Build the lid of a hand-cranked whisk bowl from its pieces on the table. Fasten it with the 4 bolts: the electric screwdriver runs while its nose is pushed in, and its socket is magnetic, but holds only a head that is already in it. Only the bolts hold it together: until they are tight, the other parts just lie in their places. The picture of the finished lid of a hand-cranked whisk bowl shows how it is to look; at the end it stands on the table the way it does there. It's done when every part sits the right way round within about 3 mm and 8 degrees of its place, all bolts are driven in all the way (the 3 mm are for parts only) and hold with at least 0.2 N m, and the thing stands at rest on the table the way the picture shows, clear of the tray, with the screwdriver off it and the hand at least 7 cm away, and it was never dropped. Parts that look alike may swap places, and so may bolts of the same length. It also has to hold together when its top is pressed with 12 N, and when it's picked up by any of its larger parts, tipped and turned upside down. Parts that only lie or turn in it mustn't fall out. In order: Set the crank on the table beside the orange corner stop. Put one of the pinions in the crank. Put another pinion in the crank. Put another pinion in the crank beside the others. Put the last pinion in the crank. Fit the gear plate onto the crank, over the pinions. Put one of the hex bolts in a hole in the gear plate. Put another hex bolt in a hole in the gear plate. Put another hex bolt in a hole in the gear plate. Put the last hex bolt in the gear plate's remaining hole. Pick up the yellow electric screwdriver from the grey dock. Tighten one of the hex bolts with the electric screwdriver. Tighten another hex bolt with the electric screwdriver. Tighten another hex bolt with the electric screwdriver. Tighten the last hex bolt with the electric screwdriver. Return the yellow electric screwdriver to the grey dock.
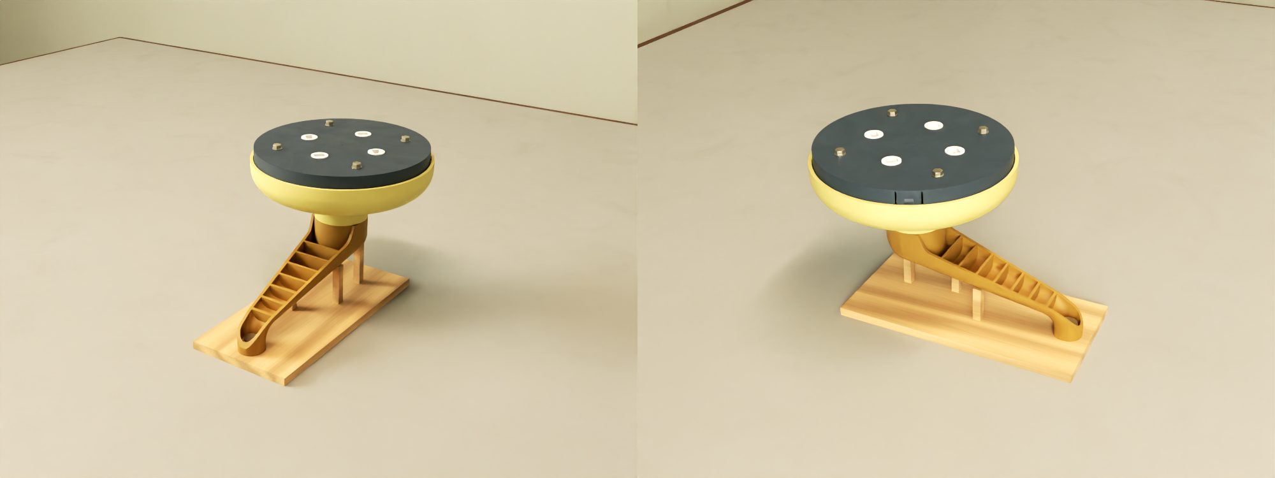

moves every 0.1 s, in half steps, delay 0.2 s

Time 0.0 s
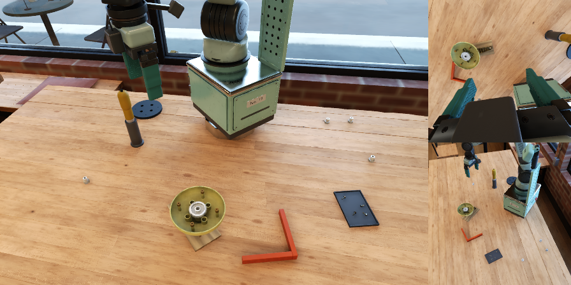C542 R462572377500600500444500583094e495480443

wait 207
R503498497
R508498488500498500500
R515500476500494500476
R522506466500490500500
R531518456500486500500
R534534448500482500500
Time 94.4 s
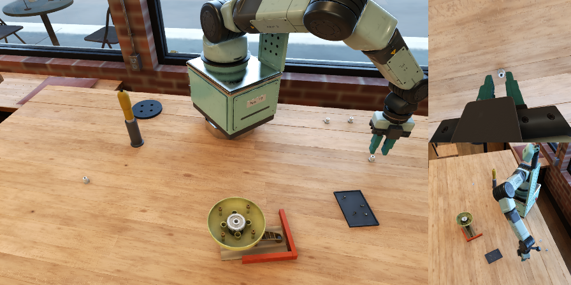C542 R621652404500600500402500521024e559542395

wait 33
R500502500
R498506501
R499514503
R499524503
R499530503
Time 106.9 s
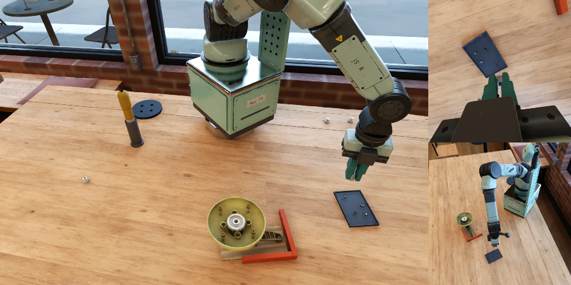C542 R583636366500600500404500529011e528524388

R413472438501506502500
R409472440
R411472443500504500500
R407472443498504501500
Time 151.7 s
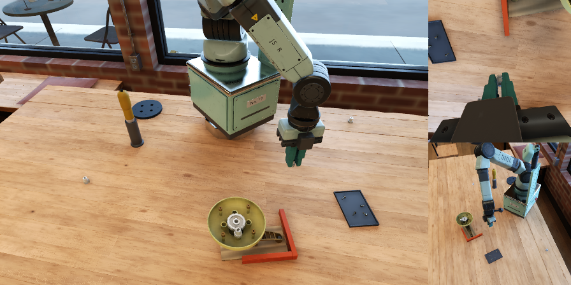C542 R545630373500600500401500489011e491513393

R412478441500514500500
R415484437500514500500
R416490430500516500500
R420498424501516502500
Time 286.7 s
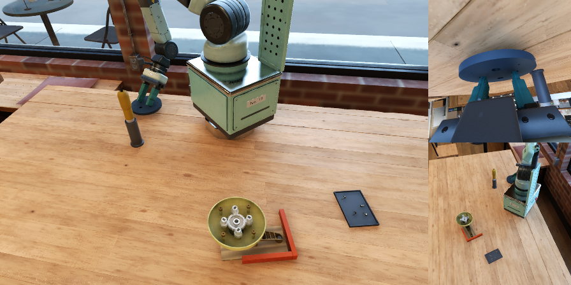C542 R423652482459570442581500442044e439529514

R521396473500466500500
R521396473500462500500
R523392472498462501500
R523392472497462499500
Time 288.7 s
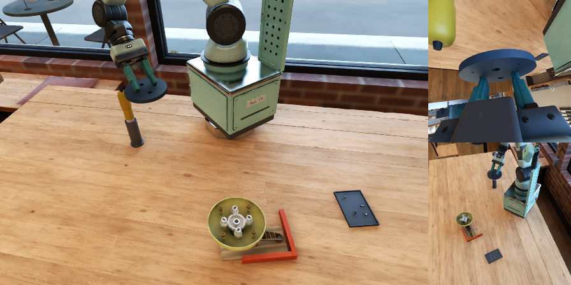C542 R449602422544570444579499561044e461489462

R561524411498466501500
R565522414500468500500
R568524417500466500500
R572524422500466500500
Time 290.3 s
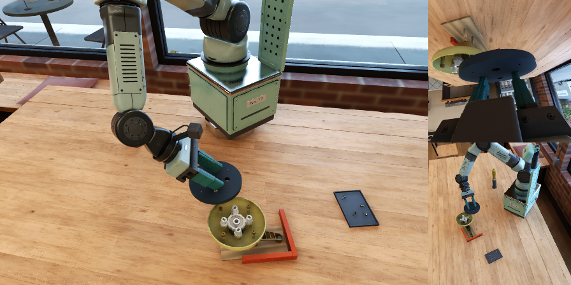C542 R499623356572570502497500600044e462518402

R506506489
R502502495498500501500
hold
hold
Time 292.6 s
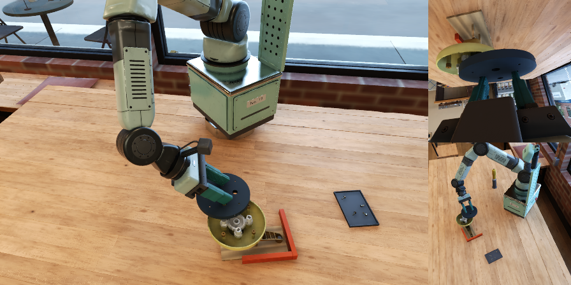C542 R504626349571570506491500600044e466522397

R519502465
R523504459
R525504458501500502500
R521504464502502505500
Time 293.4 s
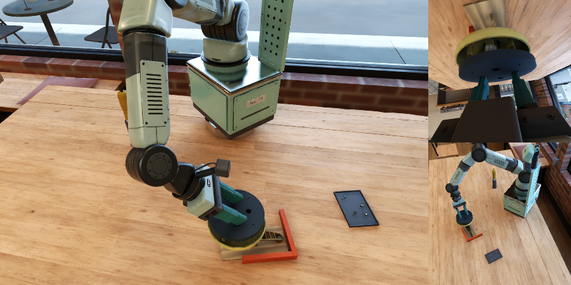C542 R511627336568572507492498600044e472527390

R502502499505500506500
hold
hold
hold
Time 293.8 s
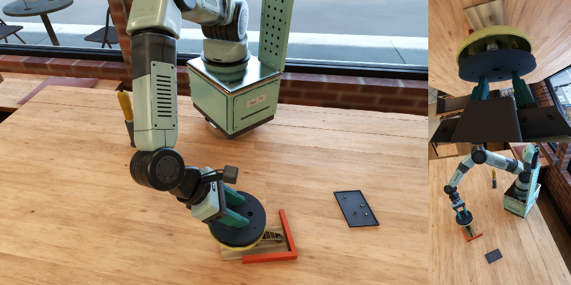C542 R511628335564576511492492599044e477527388

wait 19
R500502500
R500502500497498499500
R500502500
R500502500
hold
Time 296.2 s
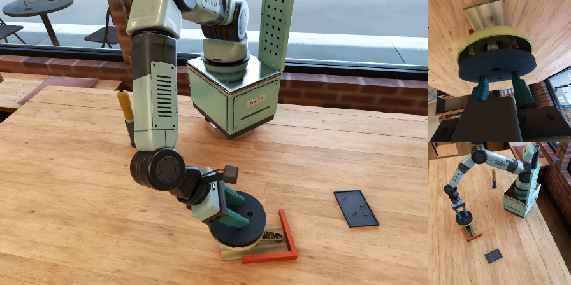C542 R511628335564576511491493599044e477528388

R498502501
R498502501
R498502501
hold
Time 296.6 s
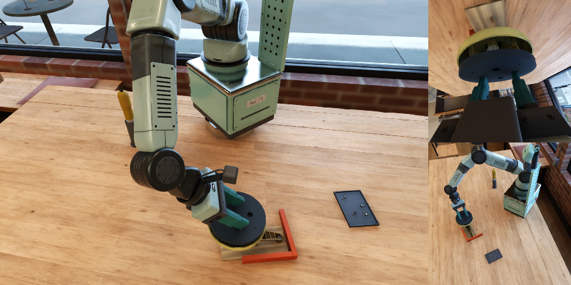C542 R511629335565576511491494599044e476528388

R500502500
hold
hold
hold
hold
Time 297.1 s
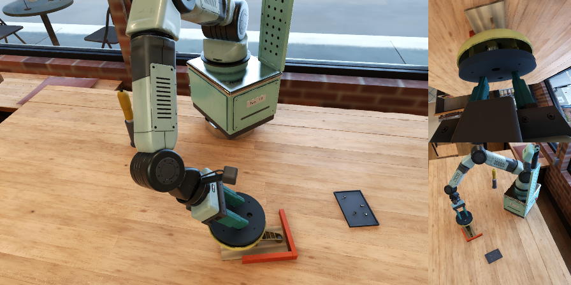C542 R511629335565576511491493599044e476528388

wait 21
R500500500501502502500
R500502500
R502502499503500503500
R502502499503500503500
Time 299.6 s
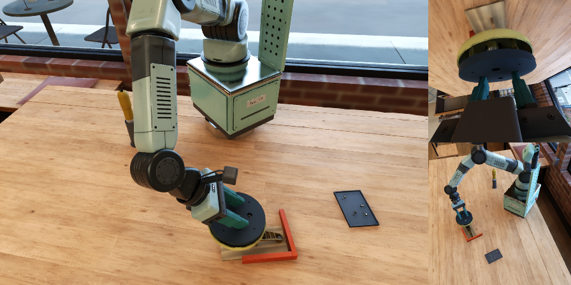C542 R511629335564576511492493599044e476528388

hold
R500502500
R498502501
R498502501
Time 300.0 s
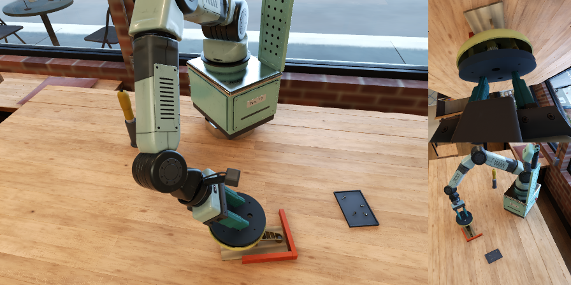C542 R511629335563577512492491599044e478528387

R498502501
hold
hold
R500502500
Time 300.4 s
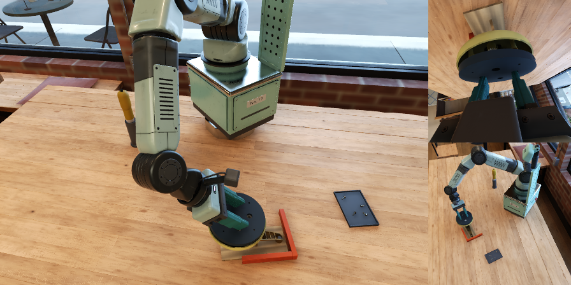C542 R511630335563577512492492599044e477528387

hold
hold
hold
hold
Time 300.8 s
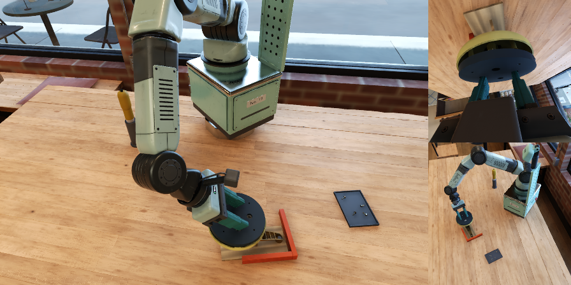C542 R511630335563577512492492599044e477528387

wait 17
R500500500497500499500
R500500500497500497500
R498500501496500495500
R498500501498500495500
R498500501496500495500
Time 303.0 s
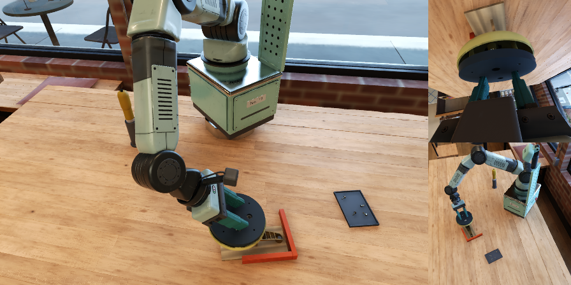C542 R511630335564576510492493599044e477528388

hold
R500498500499502498500
R500498500499502498500
R500500500497502497500
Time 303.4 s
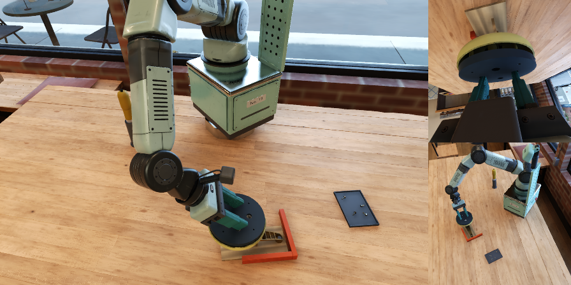C542 R511630336566574509492496600044e474529388

R500500500496500495500
R498500501
R498500501498500496500
R500500500496500495500
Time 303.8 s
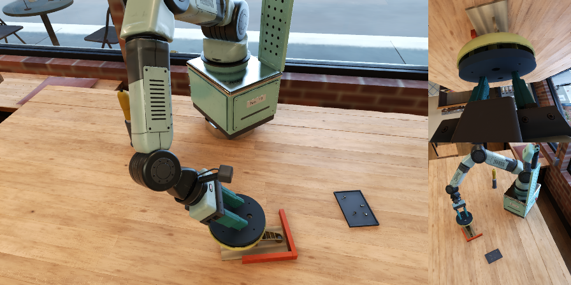C542 R511630336568573507493498600044e473529389

hold
hold
hold
hold
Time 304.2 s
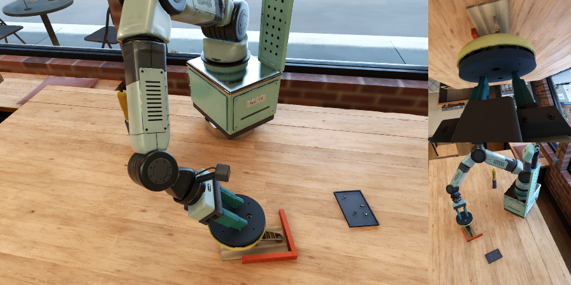C542 R511630336570571505493500600044e471529389

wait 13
R500502500
hold
R500502500
R500502500
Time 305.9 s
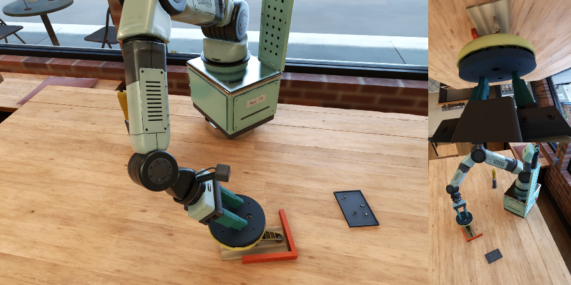C542 R511630336570571505493500600044e471529389

hold
R500502500
R500502500
R500502500
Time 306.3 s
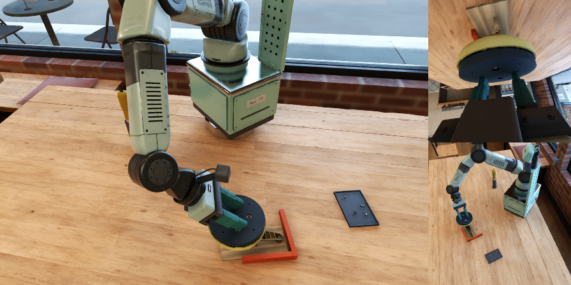C542 R511631336570571505493500600044e471530389

hold
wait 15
R500500500500500500514
R500500500500500500504
hold
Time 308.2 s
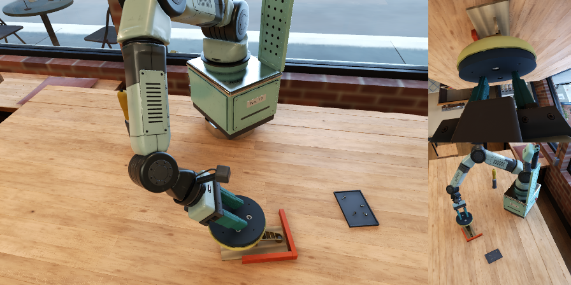C542 R511631336570571505493500600044e471530389

hold
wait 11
R500498500
R500494500
R500484500
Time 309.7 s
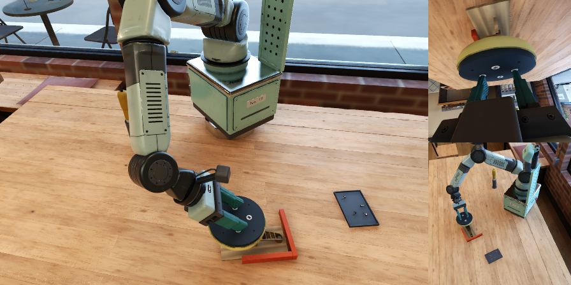C542 R511631336570571505493500600048e471530389

R500474500
R500472500
R500480500
R500488500
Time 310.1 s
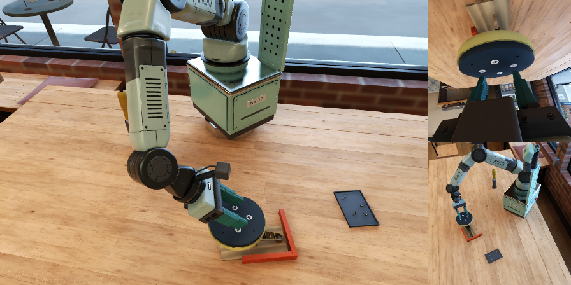C542 R511628336570571505493500600048e472528390

hold
R500498500
hold
hold
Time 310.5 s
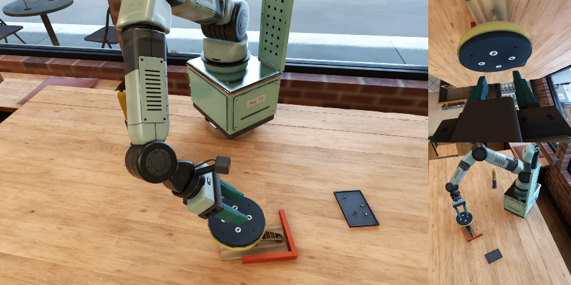C542 R511625336570571505493500600048e472526391

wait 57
R500498500
R500492500
R504484500
R510480502501496502532
R526476504499490503500
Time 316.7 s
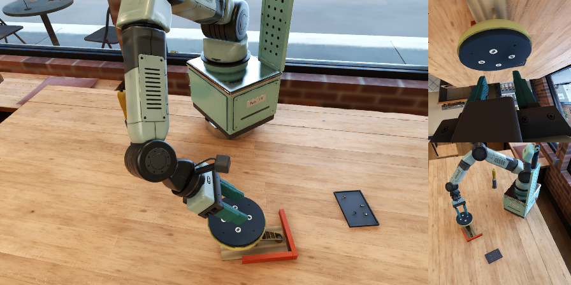C542 R511624336570571505493500600048e472525391

R541476508499484503500
R565478513500478504500
R577484516499472507500
R591496518499466507500
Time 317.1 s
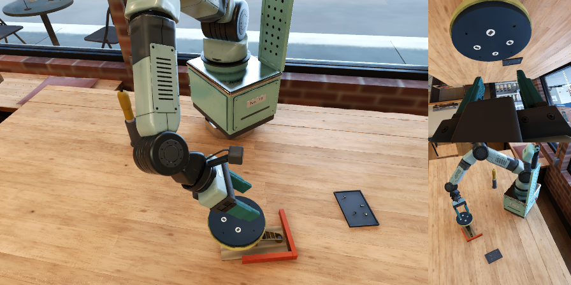C542 R517619337568573511485500599069e476522391

R593508522499464507500
R600520528497462508500
R596528529497462508500
R596534529496462506500
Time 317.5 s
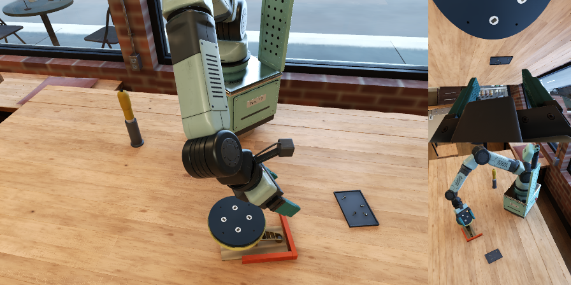C542 R536619341560576525462500592080e488522388

R593538531494462507500
R591538532494464507500
R592540533494462507500
R593538535494462505500
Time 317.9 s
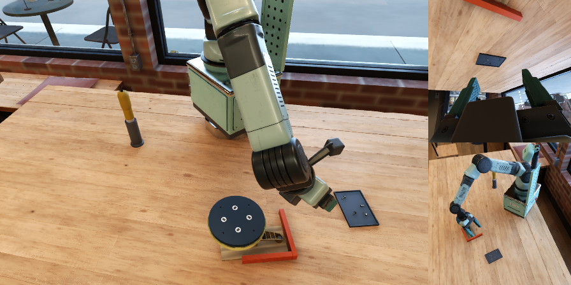C542 R555626347547580537438500578080e503526383

R590536541494462505500
R589532541494464505500
R587532542493464503500
R578536537493468503500
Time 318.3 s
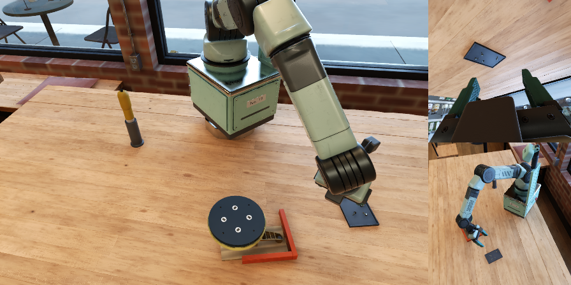C542 R572633353534583544421500561080e519533381

R568538533495472502500
R548536524496480502500
R535534519496486502500
R519526509498492501500
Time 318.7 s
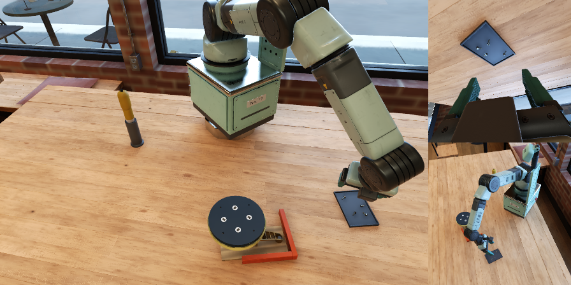C542 R590641362520586547408500540080e535540383

R509520505
hold
R500504500
hold
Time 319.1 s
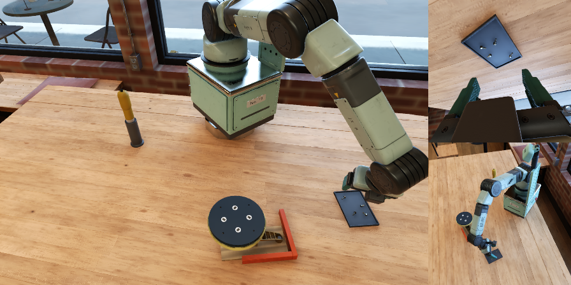C542 R593646364517586547406499535080e540545383

hold
R500500500
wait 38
R500500500498500501500
R499498498496504502500
R501496497496508502460
R500496496493514503460
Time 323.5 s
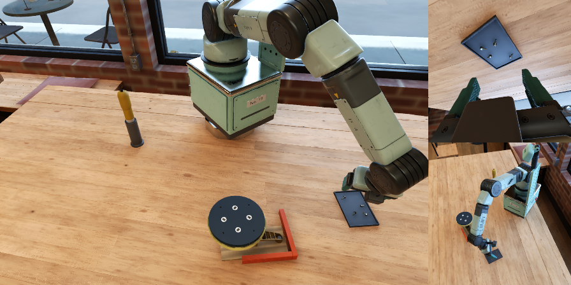C542 R593647364517587547406500535080e540545383

R499498494489520505460
R498502490485528507500
R497510488484532509500
R497516488483532510500
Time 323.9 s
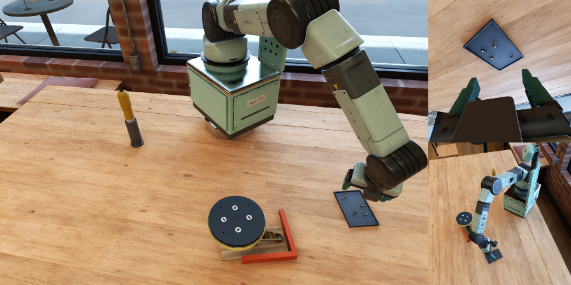C542 R593646362520590539411499546080e540540384

R499522487483532512500
R497528488485530511460
R498532490489526509463
R497530493493518508500
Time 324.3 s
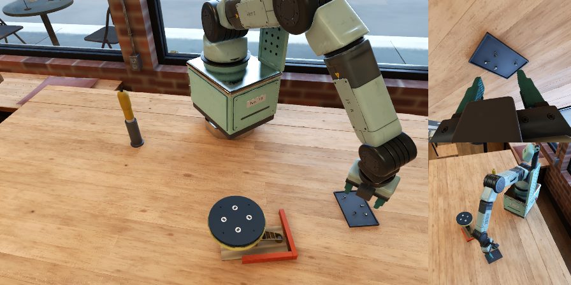C542 R592649360520595526423499563063e542535387

R498526495495512504500
R501520497
R499514498498502501500
R500506500
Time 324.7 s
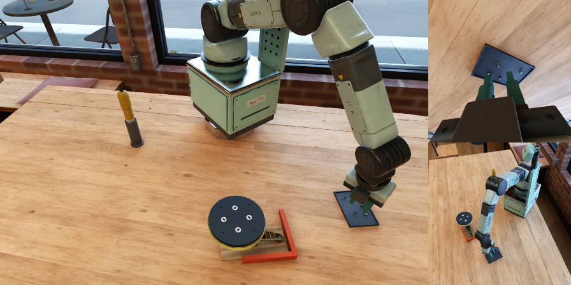C542 R592656358518597517433500574026e547537389

hold
hold
hold
hold
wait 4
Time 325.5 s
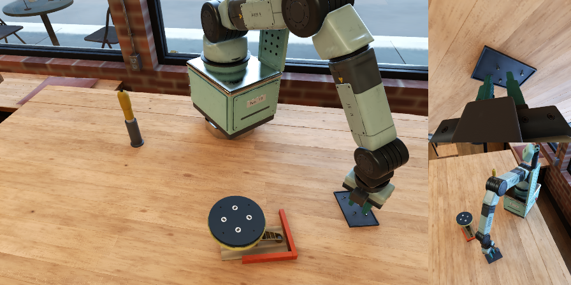C542 R592657358518597516433500574026e547538389

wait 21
R500504500500498500488
R498512501500494500500
R498518501500494500500
R500516500500496500500
R500512500
hold
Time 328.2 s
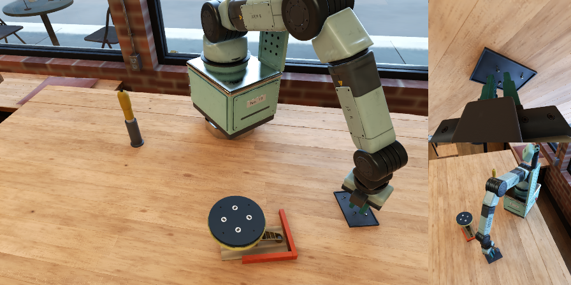C542 R592659359517597517431500572014e547539388

R500502500
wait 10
R500502500
hold
R500502500
